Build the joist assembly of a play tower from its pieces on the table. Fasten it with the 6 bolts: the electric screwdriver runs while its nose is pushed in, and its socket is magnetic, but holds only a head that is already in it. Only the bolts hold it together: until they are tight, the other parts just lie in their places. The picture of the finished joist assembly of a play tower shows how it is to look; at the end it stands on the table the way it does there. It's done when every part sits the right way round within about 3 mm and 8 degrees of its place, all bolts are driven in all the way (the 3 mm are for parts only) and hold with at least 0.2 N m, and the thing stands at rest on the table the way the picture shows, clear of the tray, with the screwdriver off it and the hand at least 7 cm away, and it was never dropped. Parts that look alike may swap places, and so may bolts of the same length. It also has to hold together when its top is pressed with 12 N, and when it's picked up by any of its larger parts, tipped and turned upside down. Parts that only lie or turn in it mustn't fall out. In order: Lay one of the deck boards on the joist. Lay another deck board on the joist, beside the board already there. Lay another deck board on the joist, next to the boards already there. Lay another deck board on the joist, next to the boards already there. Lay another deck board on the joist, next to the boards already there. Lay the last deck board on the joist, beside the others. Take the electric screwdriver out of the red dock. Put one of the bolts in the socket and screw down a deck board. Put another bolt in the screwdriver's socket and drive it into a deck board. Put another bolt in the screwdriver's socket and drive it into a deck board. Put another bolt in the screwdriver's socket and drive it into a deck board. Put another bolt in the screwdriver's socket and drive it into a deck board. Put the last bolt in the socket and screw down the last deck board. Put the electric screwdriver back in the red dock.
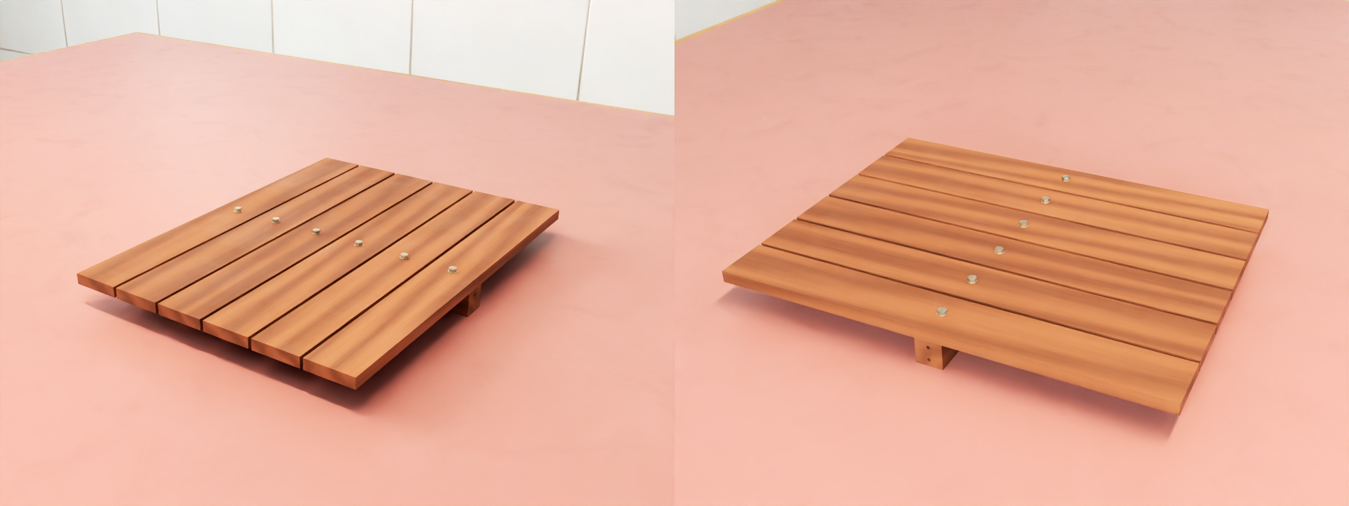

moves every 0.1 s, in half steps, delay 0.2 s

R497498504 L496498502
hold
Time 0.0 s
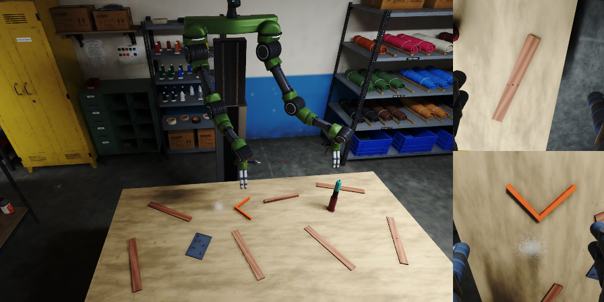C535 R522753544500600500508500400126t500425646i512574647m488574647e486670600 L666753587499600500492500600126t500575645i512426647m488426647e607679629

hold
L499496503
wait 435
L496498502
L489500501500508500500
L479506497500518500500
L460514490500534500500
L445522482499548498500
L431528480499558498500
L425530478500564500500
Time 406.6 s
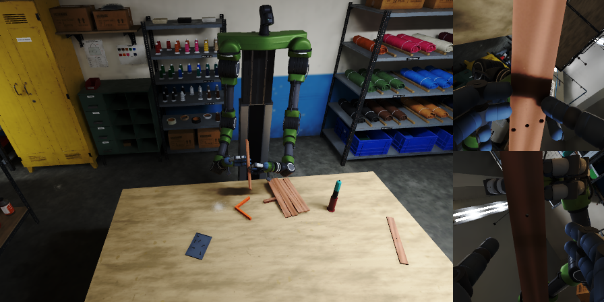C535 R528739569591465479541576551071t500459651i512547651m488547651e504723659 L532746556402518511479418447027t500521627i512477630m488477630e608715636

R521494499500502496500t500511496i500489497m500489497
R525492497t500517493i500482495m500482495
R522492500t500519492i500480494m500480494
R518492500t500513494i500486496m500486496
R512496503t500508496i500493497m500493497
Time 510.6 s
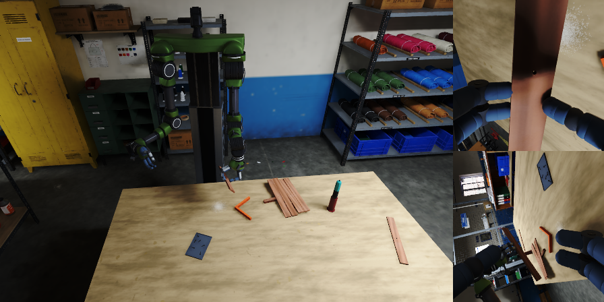C535 R385740564566540436473592529053t500464634i512535635m488535635e404723666 L503756539450581470584554507027t500522626i512478630m488478630e513722639

R378470496516522532500 L571530508503490479500
R381468497517522532500 L573530509503490479500
R380468495518522529500 L576532510505490478500
R380466495520522528500 L575532508505490478500
R378468494519522526500 L574532507508492479500
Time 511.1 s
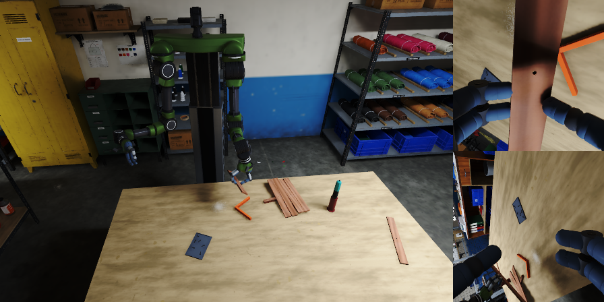C535 R361735563545559433459580543053t500464634i512535635m488535635e397723661 L517763540464588468590542514027t500522626i512478630m488478630e514722641

R376468495521524525500 L570532507508492479500
R376468495523524525500 L571534506508494479500
R378468496524524522500 L575534508509494478500
R382468494524524517500 L578534509510494480500
R384470493523526516500 L577532508512494479500
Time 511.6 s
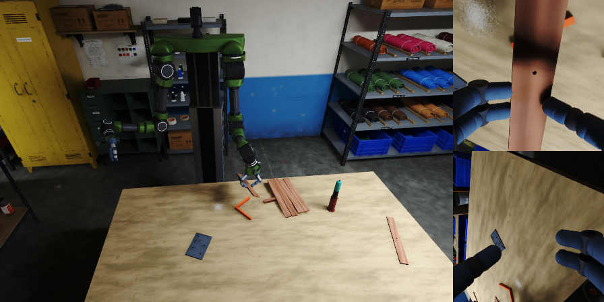C535 R331728561519577439454562564053t500464634i512535635m488535635e381720652 L535771542482594472595525521027t500522626i512478630m488478630e516722639

R385470491524526513500 L577534508513494481500
R381470493524526513500 L580536504515496480500
R378468494527526509500 L580536504515496480500
R375468493528528507500 L575536504517498481500
R375466493529528504500 L574536507518498482500
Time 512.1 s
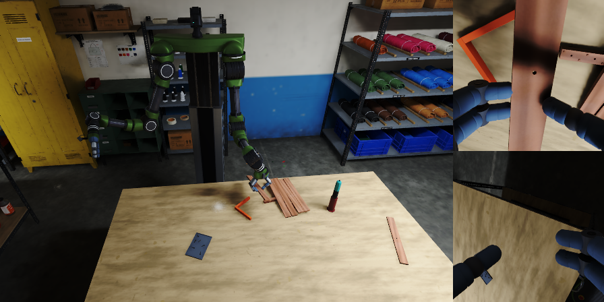C535 R304723560502588453463545582053t500464634i512535635m488535635e365712643 L552779543497598482596508526027t500522626i512478630m488478630e518720633

R377466492529526501500 L575536508521500483500
R379464493533526495500 L575534508522500485500
R378466492537526489500 L569530509522500485500
R392470492535522485500 L554524507519500489500
R415476494530518488500 L540518505515500490500
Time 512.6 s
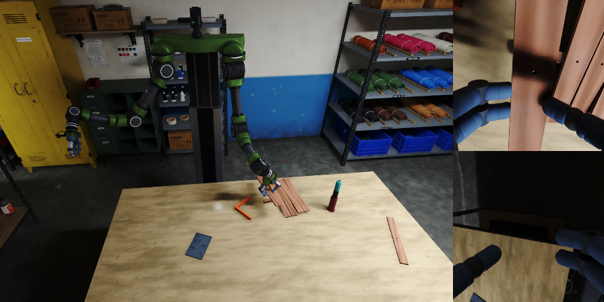C535 R277716558497597475481524595053t500464634i512535635m488535635e345695631 L568787544508600497596493527027t500522626i512478630m488478630e523717623

R448484498521512492500 L526510503
R476490500 L514504502
L508502503502500499500
hold
hold
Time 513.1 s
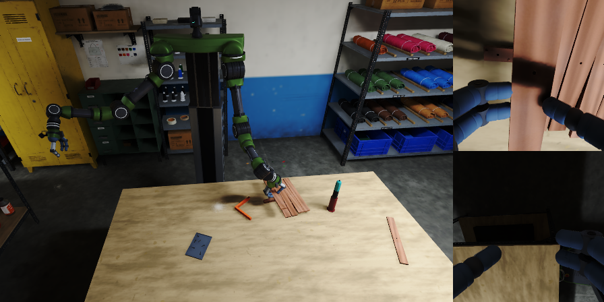C535 R264713557502599490491510599053t500464634i512535635m488535635e334679625 L574790545513599504596487526027t500522626i512478630m488478630e525715619

hold
hold
L501498502
hold
hold
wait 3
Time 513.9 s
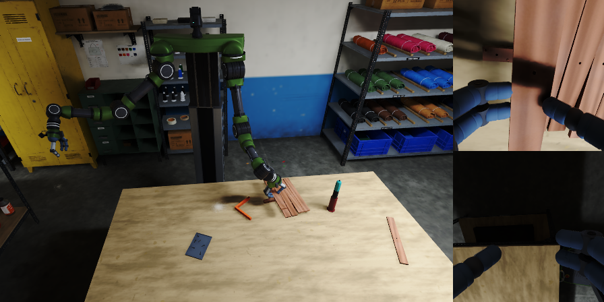C535 R265713557501599490491510599053t500464634i512535635m488535635e334679625 L574790545513599504596487526027t500522626i512478630m488478630e525714618

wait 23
L503502501
L503516501502500499500
L504534498
L504554498504502498500
L501564497504502498500
L502558499
L501546502
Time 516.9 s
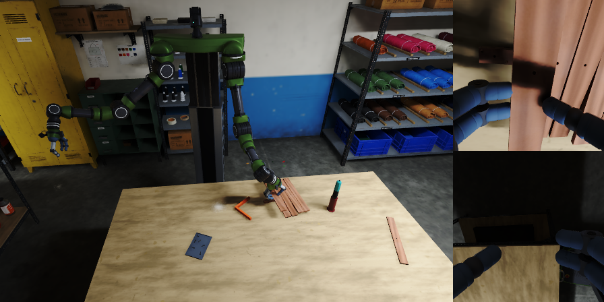C535 R265713557501599490491510599053t500464634i512535635m488535635e334679625 L574795545513599505596486525027t500522626i512478630m488478630e526713615

L502526504
hold
hold
L501498502
hold
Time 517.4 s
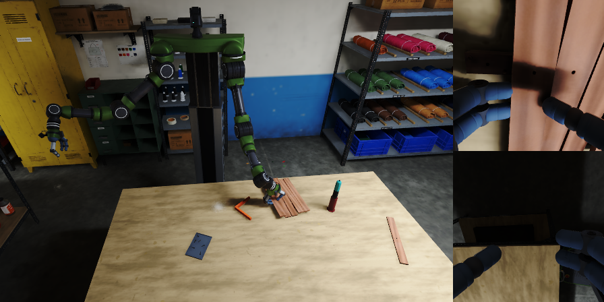C535 R265713557501599490491510599053t500464634i512535635m488535635e334679625 L574804545514599507596485525027t500522626i512478630m488478630e528709609

hold
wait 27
L502500504501498497500
L500500504
L500500504503498496500
L499502503
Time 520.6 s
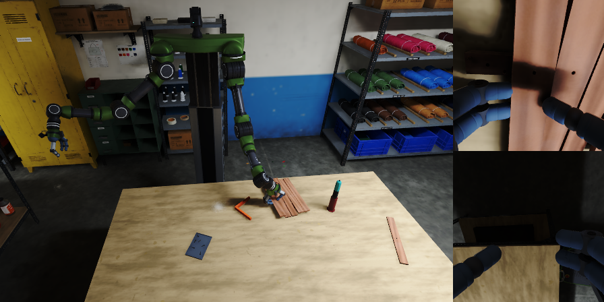C535 R265713557501599490491510599053t500464634i512535635m488535635e334679625 L574804545515599507595484525027t500522626i512478630m488478630e527709609

L501504502
hold
hold
hold
hold
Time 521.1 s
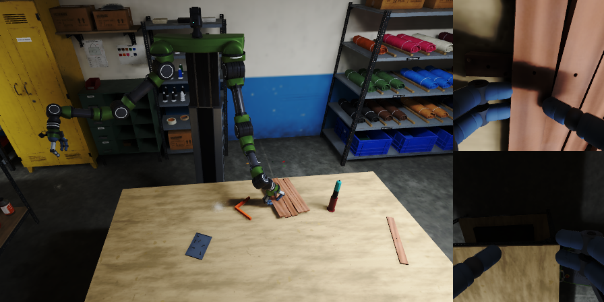C535 R265713557501599490491510599053t500464634i512535635m488535635e334679625 L574805545516598508595483525027t500522626i512478630m488478630e528708607

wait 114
Lt500487492i500510496
Lt500494497i500505499m500504499
L500498500t500501500i500500501m500500501
Lt500502500i500498500m500498500
hold
L501494502
L501486502t500500501i500498500m500498500
L501468502t500501502
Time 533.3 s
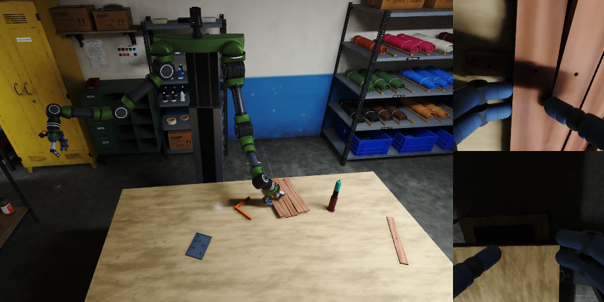C535 R265713557501599490491510599053t500464634i512535635m488535635e334679625 L574805545516598508595482525030t500524626i512477630m488476631e528708607

L502450504t500502502
L490424503495500503500t500502502
L474404501487500506500t500502501i500499500m500499500
L445402497473500513500t500502501
L417412493460500519500i500499500m500499500
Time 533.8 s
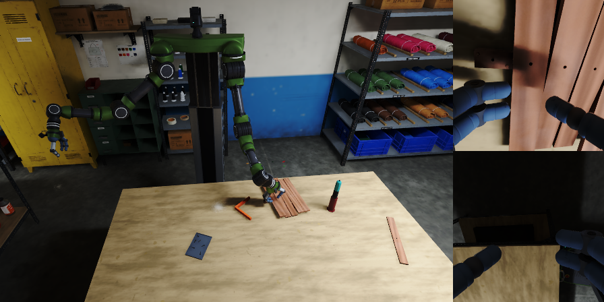C535 R265713557501599490491510599053t500464634i512535635m488535635e334679625 L573795544515599506595484526034t500526629i512475630m488475631e524714617

L396424492451500523500
L387426490449500527500t500501500i500499500m500499500
L385428491452502530500
L385430491456504532500t500501500i500499500m500499500
L387430490461506534500t500501500i500499500
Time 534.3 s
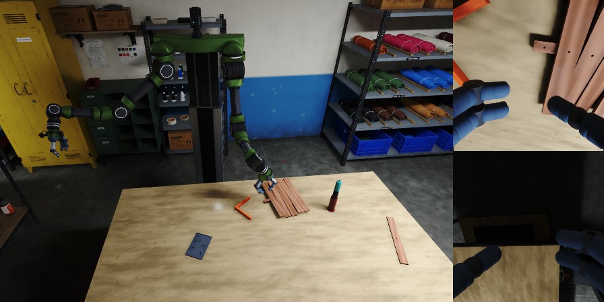C535 R264713558501599490491510599053t500464634i512535635m488535635e334679625 L556778542503598480596503528036t500527629i512474630m488474631e518720633

L388430487466506536500t500501500i500499500m500499500
L388428487469508537500i500499500
L388428487472510538500t500501500i500499500m500499500
L387430485476512538500
L389430482479512539500t500501500i500499500m500499500
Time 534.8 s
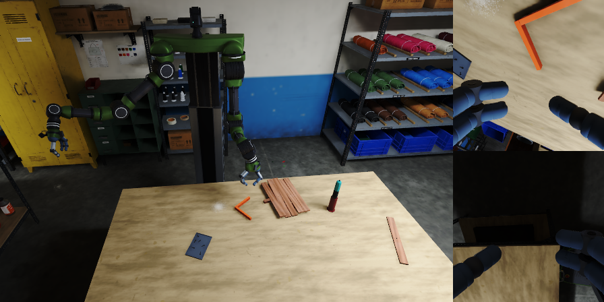C535 R265713557501599490491510599053t500464634i512535635m488535635e335679625 L531763539480586453593532520039t500529629i512473630m488473631e514723646

L389432482481512540500
L387432485484514541500t500501500i500499500m500499500
L385432486487514542500
L385432482489516541500t500501500i500499500m500499500
L387434481491516542500i500499500m500499500
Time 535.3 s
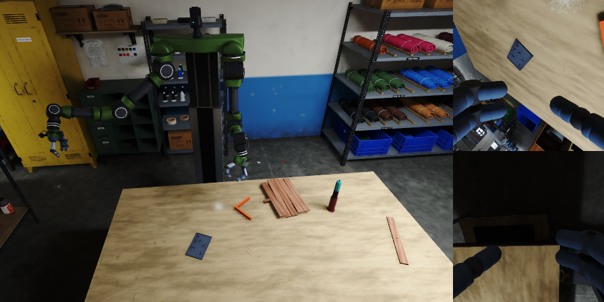C535 R265713557501599490491510599053t500464634i512535635m488535635e335679624 L506747535454569444581558505041t500530629i512472630m488472631e513723649

L388432478493518541500t500501500i500498500m500499500
L389432480495518540500i500499500m500499500
L388428483497520541500t500501500i500499500m500499500
L388428485501520539500t500501500m500499500
L388428483503522539500
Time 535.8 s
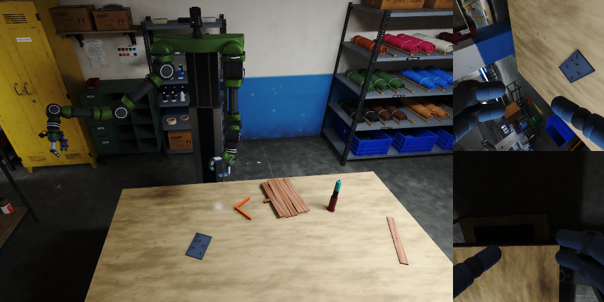C535 R265713557501599490491510599053t500464634i512535635m488535635e335679625 L480732531430548447560579493043t500531629i512470630m488470631e512722643

L387430481506522537500
L389432480509522538500
L389432482511522537500
L389434482515524537500
L390432484519524535500
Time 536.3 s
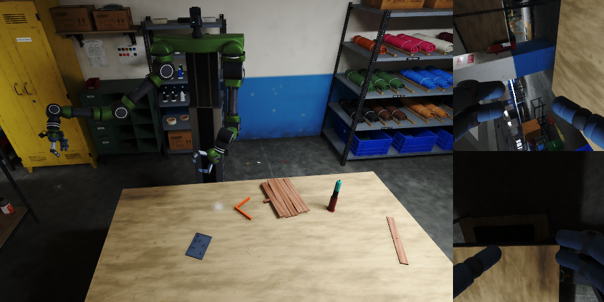C535 R265713557501599490491510599053t500464634i512535635m488535635e335679625 L455717527413527460535593488045t500532629i512470630m488470631e509720631

L388432483521524534500
L386432484524524531500
L385432482525524530500
L389434482529522528500
L394436482531522527500
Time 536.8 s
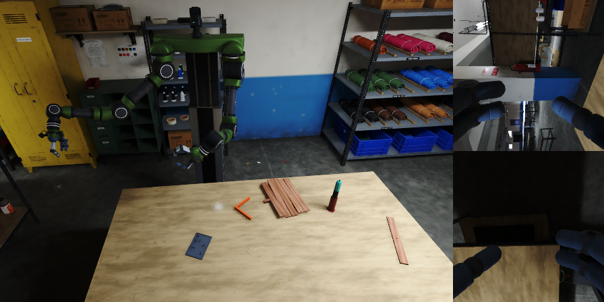C535 R265713557501599490491510599053t500464634i512535635m488535635e335679625 L430702524403507479508600498045t500532629i512470630m488470631e503713614

L412446487528518522500
L430456493521514516500
L460470499511508510500
hold
L499494503501502502500
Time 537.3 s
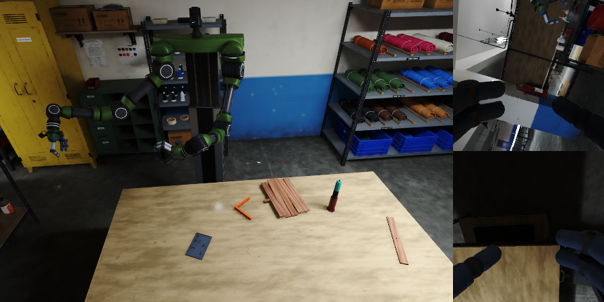C535 R264713557501599490491510599053t500464634i512535635m488535635e335679625 L408690520401492493491598519045t500532629i512470630m488470631e493702599

hold
L503498501
hold
hold
hold
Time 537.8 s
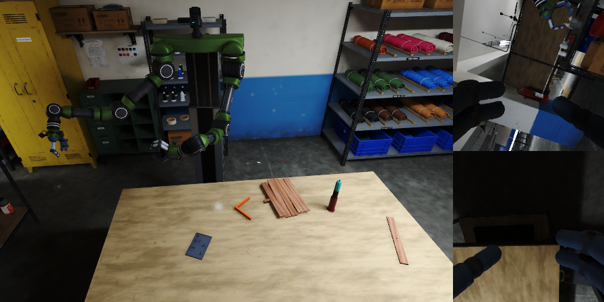C535 R265713557501599490491510599053t500464634i512535635m488535635e335679625 L405688520401490495489597521045t500532629i512470630m488470631e492700598

B500503502
B499513510
B498527522
B497542533
L522496500501500502500 B496553541
